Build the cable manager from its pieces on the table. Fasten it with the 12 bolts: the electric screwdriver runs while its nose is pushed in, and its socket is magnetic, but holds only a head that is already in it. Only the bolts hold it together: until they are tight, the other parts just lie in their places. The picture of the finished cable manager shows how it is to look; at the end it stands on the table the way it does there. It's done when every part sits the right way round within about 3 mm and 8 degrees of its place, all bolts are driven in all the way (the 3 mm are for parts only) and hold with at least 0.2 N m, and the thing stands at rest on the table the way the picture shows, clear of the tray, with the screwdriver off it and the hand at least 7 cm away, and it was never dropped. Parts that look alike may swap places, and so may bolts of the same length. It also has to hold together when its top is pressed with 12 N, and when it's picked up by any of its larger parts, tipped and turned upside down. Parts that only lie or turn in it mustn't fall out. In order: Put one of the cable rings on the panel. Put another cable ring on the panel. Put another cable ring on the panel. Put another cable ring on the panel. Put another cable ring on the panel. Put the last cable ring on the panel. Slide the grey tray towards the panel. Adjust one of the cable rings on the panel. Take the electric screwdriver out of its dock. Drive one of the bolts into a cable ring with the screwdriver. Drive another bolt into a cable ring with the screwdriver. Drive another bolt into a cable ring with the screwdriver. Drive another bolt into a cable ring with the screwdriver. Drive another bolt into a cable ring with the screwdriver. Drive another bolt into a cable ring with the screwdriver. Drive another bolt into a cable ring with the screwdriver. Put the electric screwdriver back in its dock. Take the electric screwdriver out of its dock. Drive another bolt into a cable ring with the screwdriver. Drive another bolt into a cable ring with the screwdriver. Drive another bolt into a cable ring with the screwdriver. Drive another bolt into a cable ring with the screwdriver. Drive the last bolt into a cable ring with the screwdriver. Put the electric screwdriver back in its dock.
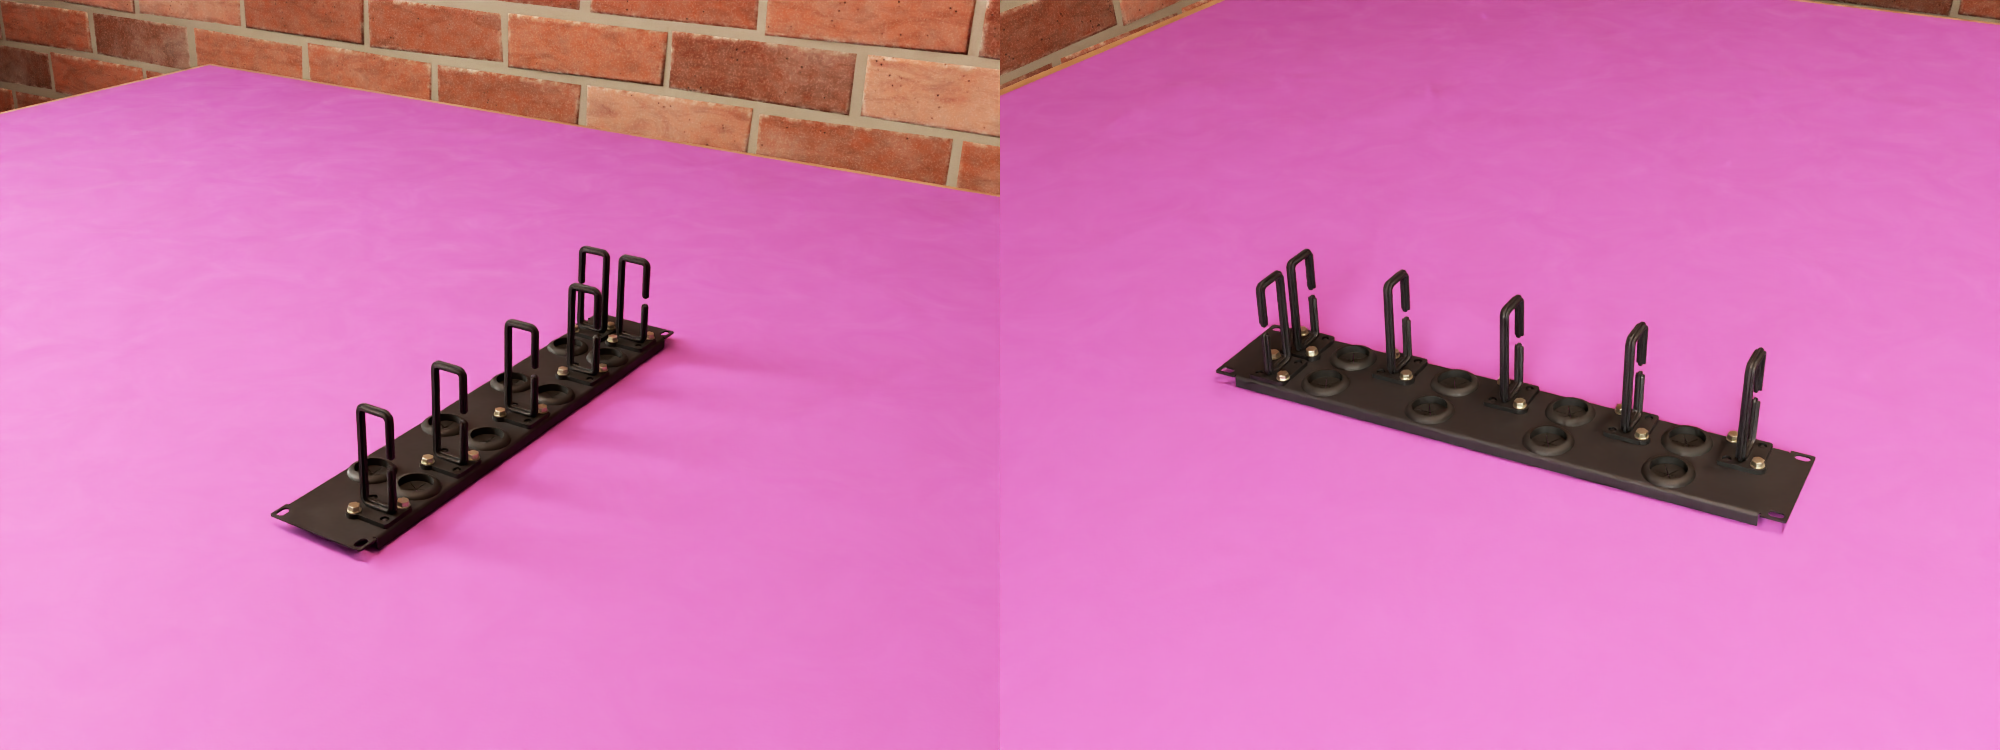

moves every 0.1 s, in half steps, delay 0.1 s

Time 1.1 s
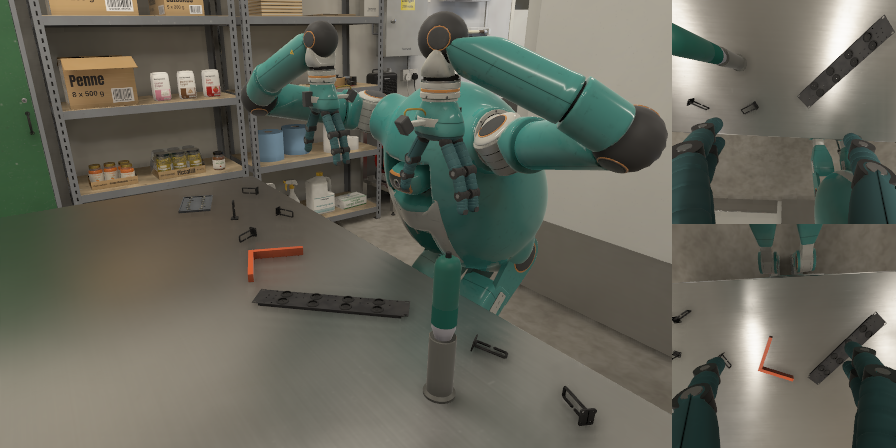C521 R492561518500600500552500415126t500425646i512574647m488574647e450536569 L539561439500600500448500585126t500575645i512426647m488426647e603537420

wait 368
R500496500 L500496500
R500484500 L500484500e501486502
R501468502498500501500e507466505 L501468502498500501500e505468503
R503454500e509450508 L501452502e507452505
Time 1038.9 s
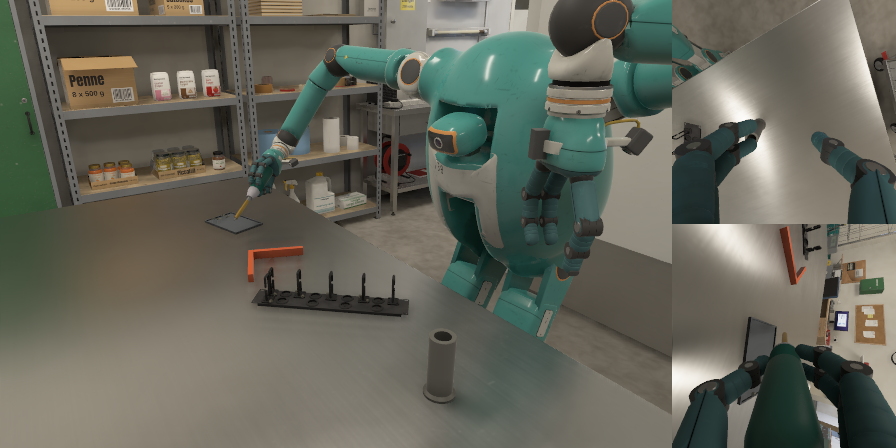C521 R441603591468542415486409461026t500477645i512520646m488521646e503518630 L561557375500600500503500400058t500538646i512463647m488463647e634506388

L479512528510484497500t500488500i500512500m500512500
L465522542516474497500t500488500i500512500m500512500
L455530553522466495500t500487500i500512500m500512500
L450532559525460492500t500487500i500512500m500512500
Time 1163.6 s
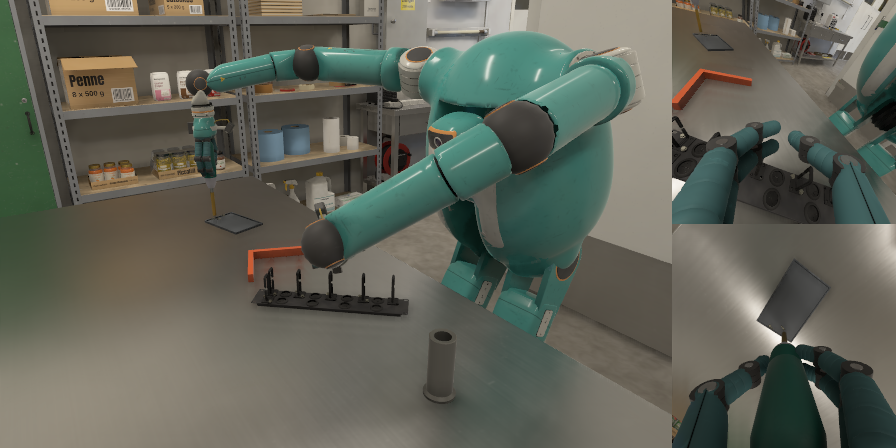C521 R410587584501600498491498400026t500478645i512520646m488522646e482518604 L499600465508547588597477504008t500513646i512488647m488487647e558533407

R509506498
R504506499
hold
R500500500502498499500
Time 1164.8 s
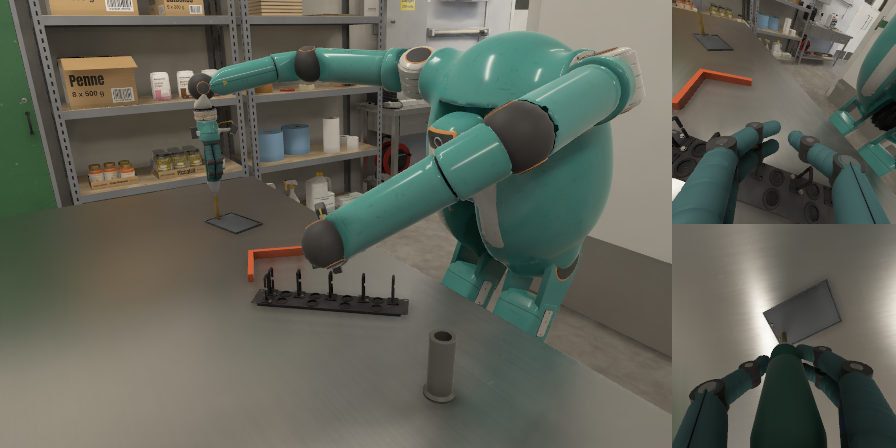C521 R412589584503600499548498412026t500478645i512520646m488522646e482519604 L499600465508547588597477504008t500513646i512488647m488487647e558533407

R500500500500414500500
R499500498500414500500
R499500498500416500500
R499500498500414500500
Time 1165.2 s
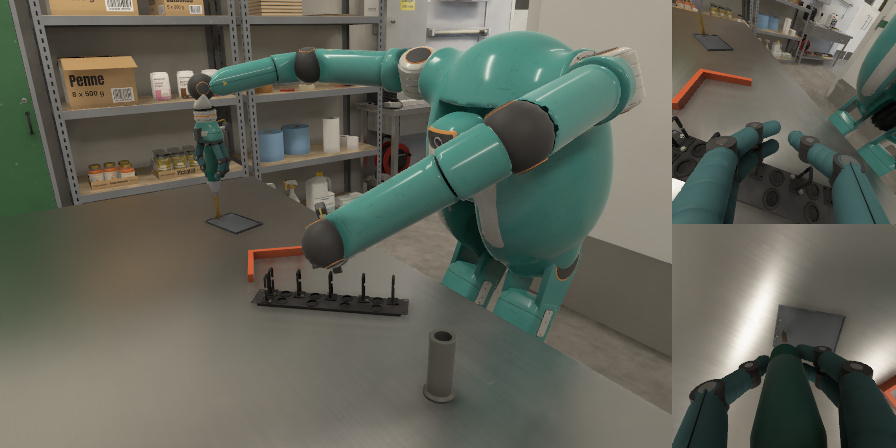C521 R412590584502600501591498458026t500478645i512520646m488522646e481520604 L499600465508547588597477504008t500513646i512488647m488487647e558533407

R500500500500416500500
R502500499498416501500
R500500500498414501500
R500500500500414500500
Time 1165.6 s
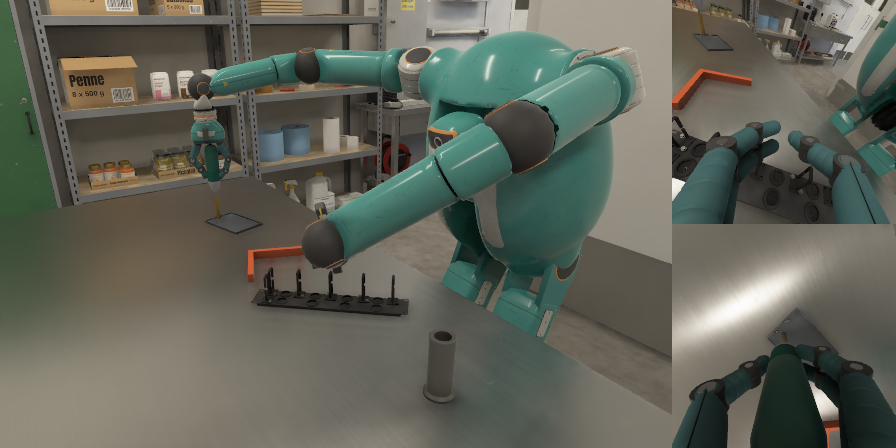C521 R412590583501600502598498519026t500478645i512520646m488522646e482520604 L499600465508547588597477504008t500513646i512488647m488487647e558533407

R500500500500416500500
R500498497500414500500
R500500500500414500500
R500500500500414500500
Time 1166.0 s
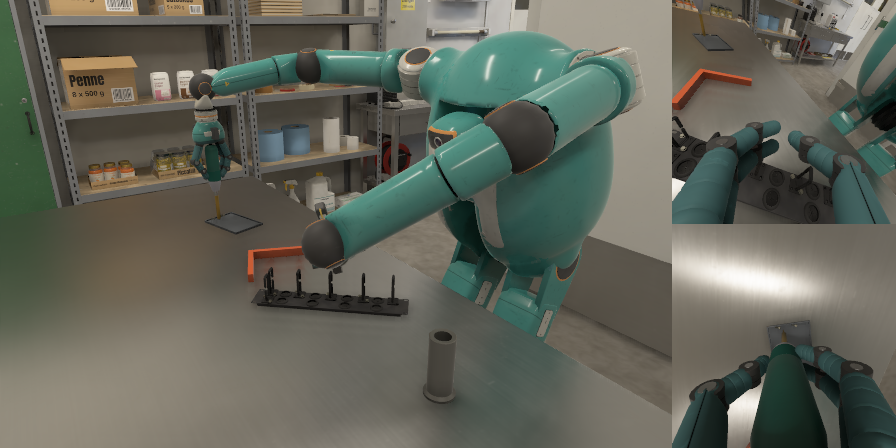C521 R412590583500600502561499579026t500478645i512520646m488522646e482520605 L499600465508547588597477504008t500513646i512488647m488487647e558533407

R500500500500416500500
R502500499500416500500
R502500499500414500500
R501500502500414500500
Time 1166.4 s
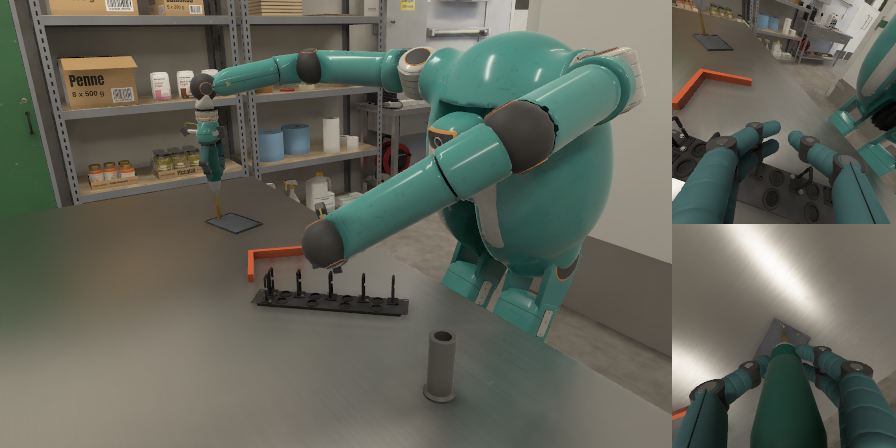C521 R412590583499600501511499599026t500478645i512520646m488522646e483521606 L499600465508547588597477504008t500513646i512488647m488487647e558533407

R501500502500414500500
R500500500500414500500
R500500500500416500500
R502500499500424500500
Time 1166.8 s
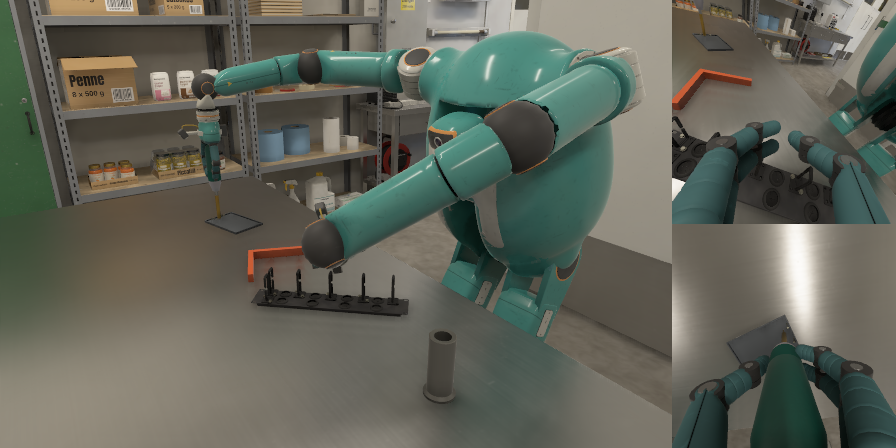C521 R412590583498600500450499586026t500478645i512520646m488522646e483521607 L499600465508547588597477504008t500513646i512488647m488487647e558533407

R503500497500444500500
R505500496498464501500
R506502495500472500500
R508502491500476500500
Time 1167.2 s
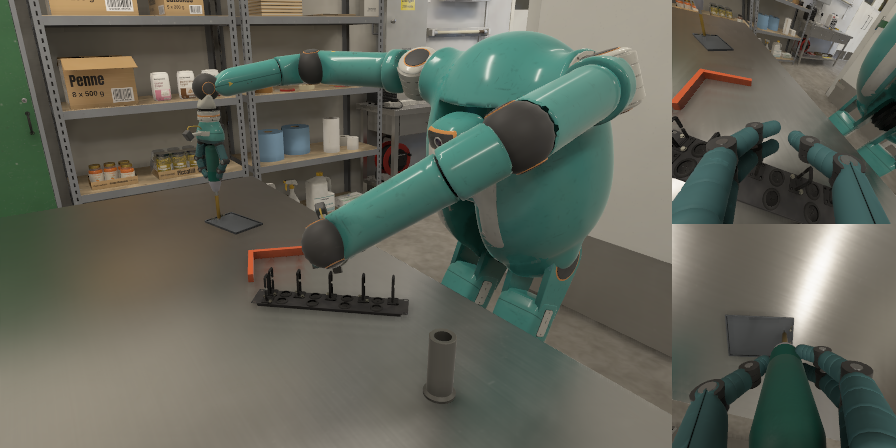C521 R413590583498600499417498555026t500478645i512520646m488522646e484521608 L499600465508547588597477504008t500513646i512488647m488487647e558533407

R514500483500482500500
R522500477499490498500
R526500471
R527500470
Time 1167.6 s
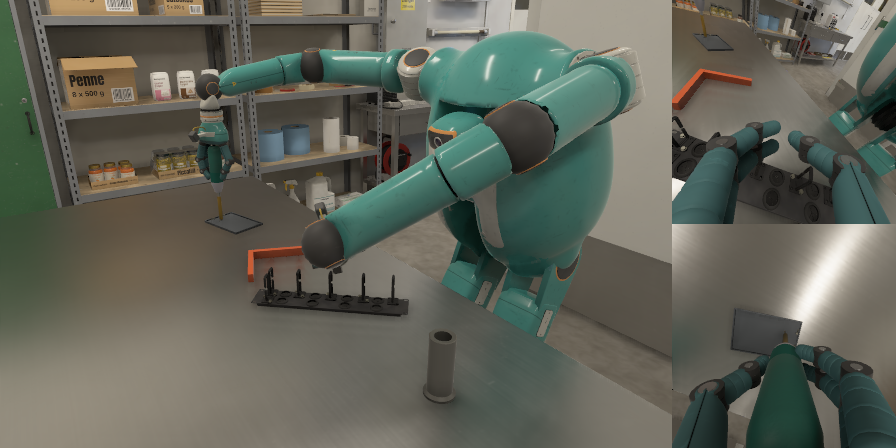C521 R416590579498600499411498545026t500478645i512520646m488522646e485520609 L499600465508547588597477504008t500513646i512488647m488487647e558533407

R529500469
R527500470
R527500470
R527500470
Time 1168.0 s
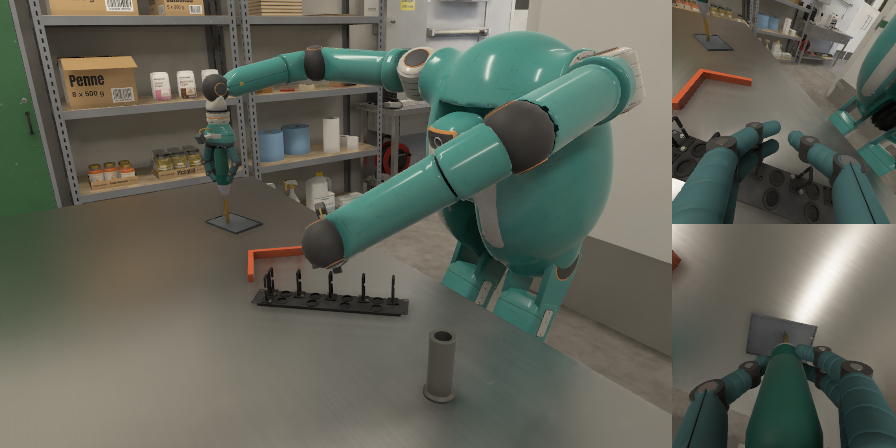C521 R421590573498600499411498545026t500478645i512520646m488522646e486519611 L499600465508547588597477504008t500513646i512488647m488487647e558533407

R527500470
R527500470
R526500471
R522500474
